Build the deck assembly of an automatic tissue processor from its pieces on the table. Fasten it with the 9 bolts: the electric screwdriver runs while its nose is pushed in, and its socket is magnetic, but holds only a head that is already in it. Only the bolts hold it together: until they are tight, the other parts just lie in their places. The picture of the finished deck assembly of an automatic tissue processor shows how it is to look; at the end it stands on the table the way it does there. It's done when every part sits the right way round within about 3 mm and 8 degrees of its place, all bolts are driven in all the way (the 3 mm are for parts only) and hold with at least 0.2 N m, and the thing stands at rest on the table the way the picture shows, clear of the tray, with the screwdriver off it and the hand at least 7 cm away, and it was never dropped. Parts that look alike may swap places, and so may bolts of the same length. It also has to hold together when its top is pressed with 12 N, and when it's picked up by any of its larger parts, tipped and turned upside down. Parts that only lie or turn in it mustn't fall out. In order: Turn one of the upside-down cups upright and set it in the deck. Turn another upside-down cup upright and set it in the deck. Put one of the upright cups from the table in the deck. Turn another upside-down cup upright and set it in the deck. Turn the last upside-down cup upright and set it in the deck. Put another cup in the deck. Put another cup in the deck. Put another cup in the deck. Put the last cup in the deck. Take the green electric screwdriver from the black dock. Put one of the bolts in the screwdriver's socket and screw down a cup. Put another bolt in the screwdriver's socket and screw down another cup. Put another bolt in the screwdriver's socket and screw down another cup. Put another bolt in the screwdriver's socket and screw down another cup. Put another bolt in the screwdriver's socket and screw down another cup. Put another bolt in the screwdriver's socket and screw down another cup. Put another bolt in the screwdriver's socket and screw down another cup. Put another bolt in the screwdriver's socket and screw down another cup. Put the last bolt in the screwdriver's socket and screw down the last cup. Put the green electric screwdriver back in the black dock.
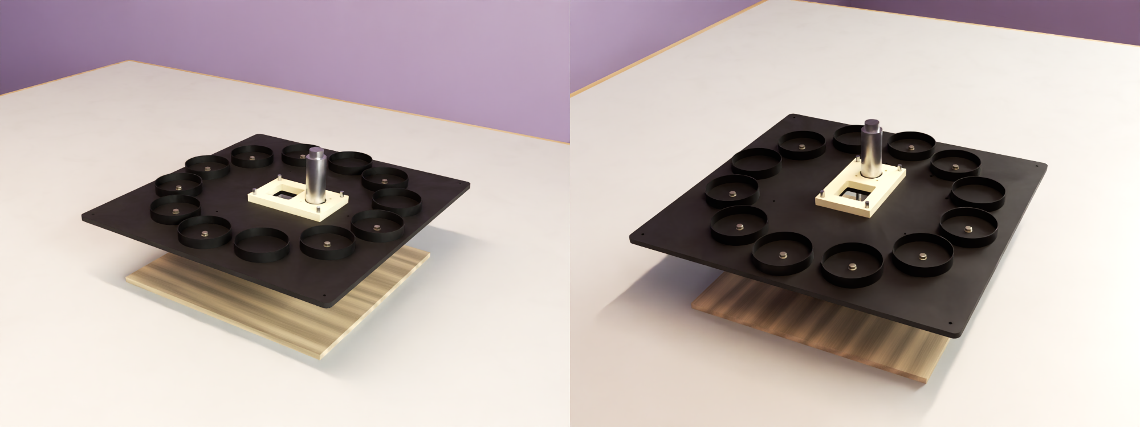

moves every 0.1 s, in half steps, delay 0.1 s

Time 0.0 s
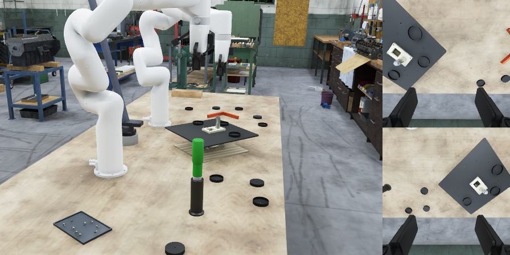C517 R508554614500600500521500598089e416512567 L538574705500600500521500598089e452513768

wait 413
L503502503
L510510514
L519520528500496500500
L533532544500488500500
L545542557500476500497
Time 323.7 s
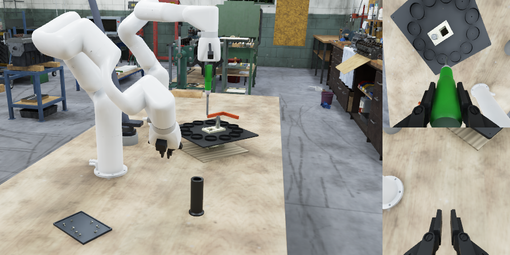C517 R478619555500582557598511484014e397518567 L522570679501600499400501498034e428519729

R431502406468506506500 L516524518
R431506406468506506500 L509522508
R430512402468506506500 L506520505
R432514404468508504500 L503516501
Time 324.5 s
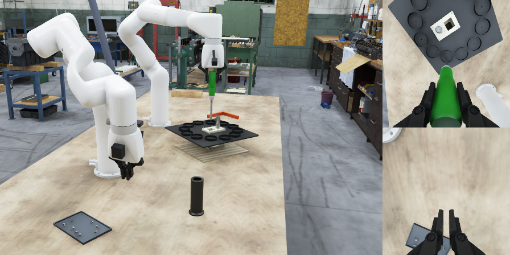C517 R449625515499599516595506469009e389519581 L526577684501600499400501497034e428519729

R439542412473506502500
R443546417477506501500
R447546424483504499500
R451542436487502500500e528496456
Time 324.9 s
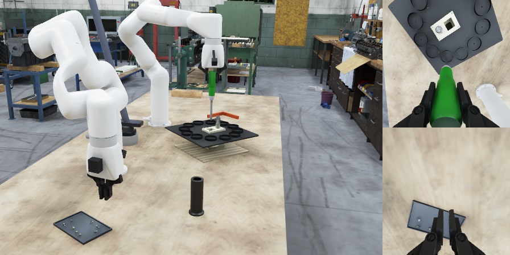C517 R438632500498600502594503465009e395516577 L526577684501600499400501497034e428519729

R458540446
R469538461494500500500
R487530477
R495524491
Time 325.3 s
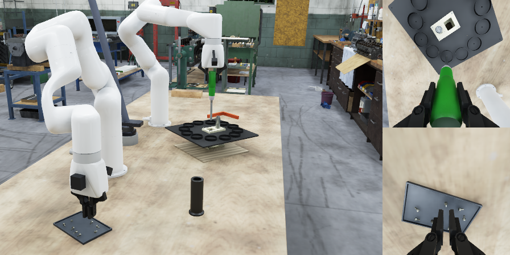C517 R428642489498600497593501464009e398517566 L526577684501600499400501497034e428519729

R503514497
hold
hold
hold
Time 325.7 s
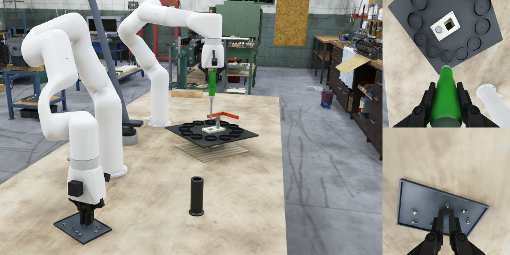C517 R428644488498600496593500464009e397518565 L526577684501600499400501497034e428519729

hold
hold
hold
hold
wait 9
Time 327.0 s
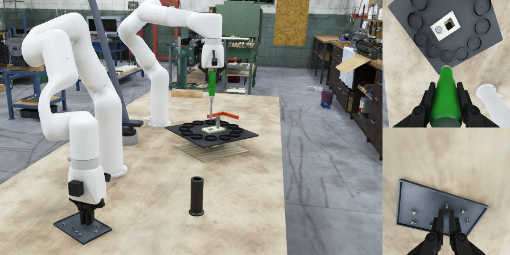C517 R428644488498600496593500464009e397518565 L526577684501600499400501497034e428519729

hold
hold
hold
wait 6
L498500501
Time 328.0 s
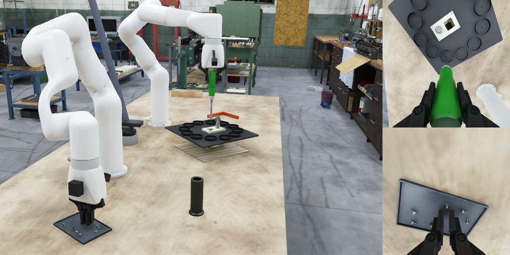C517 R428644488498600496593500464009e397518565 L526577684501600499400501497034e428519729

L497504499
L497506499
L499508498
L500506500
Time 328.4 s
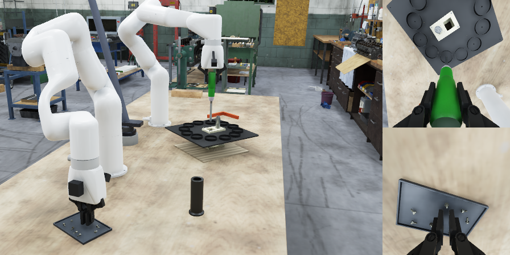C517 R428644488498600496593500464009e397518565 L525578684501600499400501497034e428519729

L500504500
hold
L500500500
L500502500
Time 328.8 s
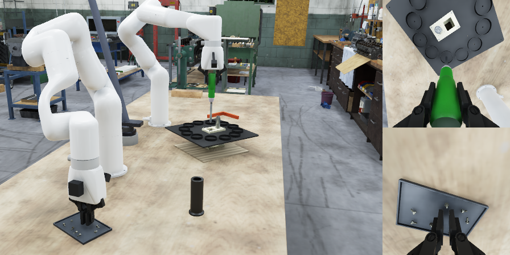C517 R428644488498600496593500464009e397518565 L525579683501600499400501497034e428519728

hold
L500502500
hold
L500502500
hold
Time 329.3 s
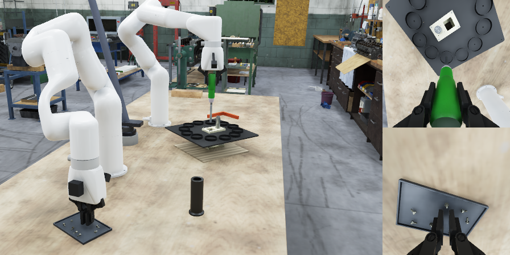C517 R428644488498600496593500464009e397518565 L525580683501600499400501497034e428519728

hold
hold
L500500500
hold
hold
hold
hold
L500498500
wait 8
L500500500
hold
L500502500
hold
hold
hold
hold
hold
hold
hold
Le481524458
hold
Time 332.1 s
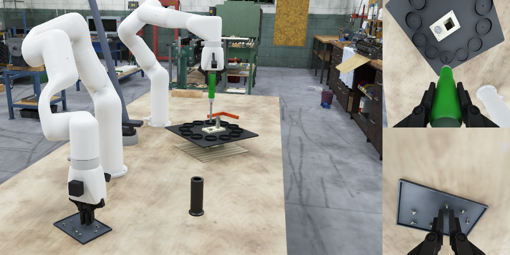C517 R428644488498600496593500464009e397518565 L525580683501600499400501497034e427520725

L499500498
L502498499
hold
L502496499
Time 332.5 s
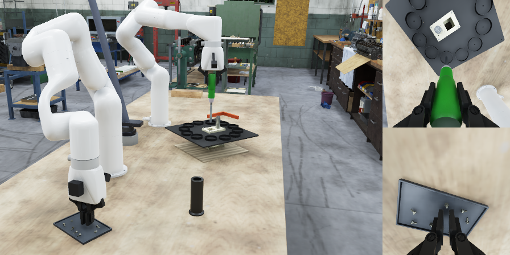C517 R428644488498600496593500464009e397518565 L525580683501600499400501497034e426522723

hold
hold
L500498500
L500500500
hold
L500500500
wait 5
Le485532452
hold
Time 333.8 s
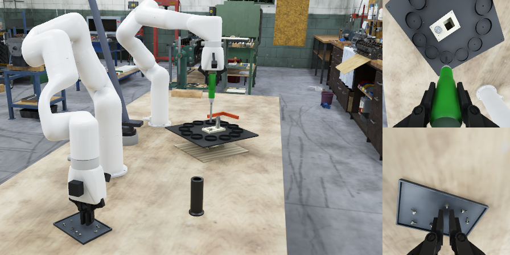C517 R428644488498600496593500464009e397518565 L525580683501600499400501497034e426522723

hold
L503502501
L500504500
L498506501
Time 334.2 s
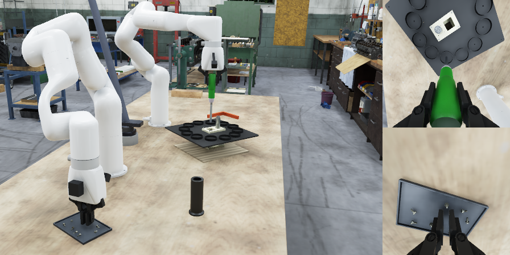C517 R428644488498600496593500464009e397518565 L526580683501600499400501497034e424526717

L498508501
L498508501
L498506501
L496506501
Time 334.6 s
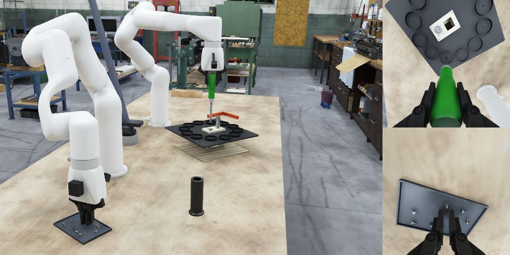C517 R428644488498600496593500464009e397518565 L525580683501600499400501497034e424526717

L496508501
hold
L498508501
hold
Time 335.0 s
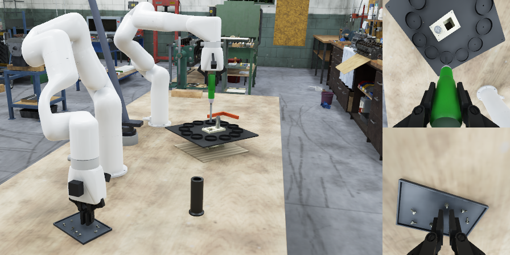C517 R428644488498600496593500464009e397518565 L525580684501600499400501497034e423526717

hold
hold
Le495516476
L498508501
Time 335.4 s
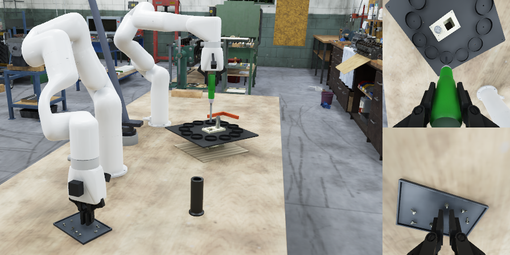C517 R428644488498600496593500464009e397518565 L525580684501600499400501497034e423527715

hold
L498510501
hold
hold
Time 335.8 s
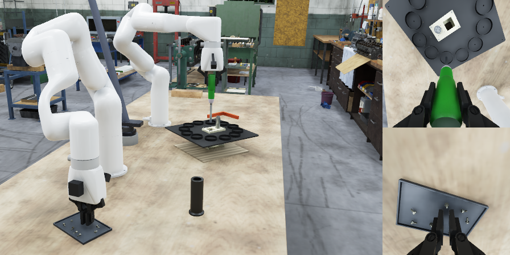C517 R428644488498600496593500464009e397518565 L525581684501600499400501497034e423528714

hold
L498508501
hold
L498510501
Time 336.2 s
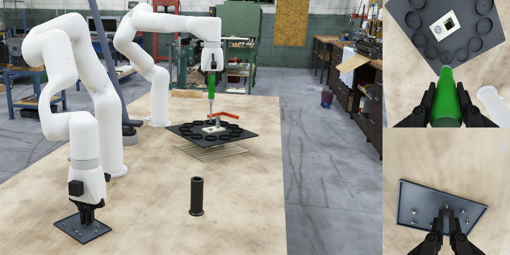C517 R428644488498600496593500464009e397518565 L525581684501600499400501497034e423528714

R500504500
R502506499
R502508499
R502506499
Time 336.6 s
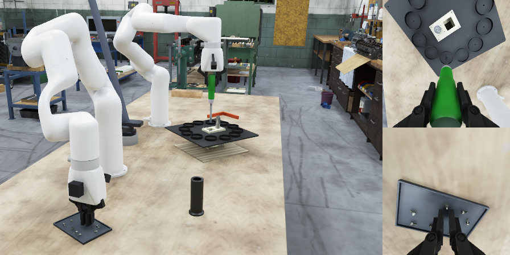C517 R428645488498600496593500464009e397518564 L525581683501600499400501497034e423528714

R500508500
R502508499
R500510500 L498510501
hold
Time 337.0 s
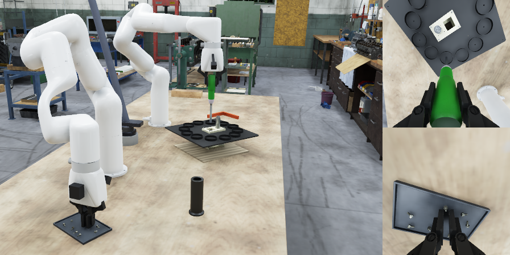C517 R429646488498600496593500464009e397519563 L525581683501600499400501497034e423528714

R500500500
hold
hold
hold
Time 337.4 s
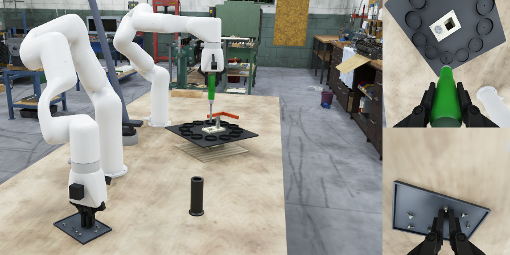C517 R429646488498600496593500464009e396519563 L525581683501600499400501497034e423528714

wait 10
R500500500500500500495
R500502500 L500502500
L502492499
L502478499
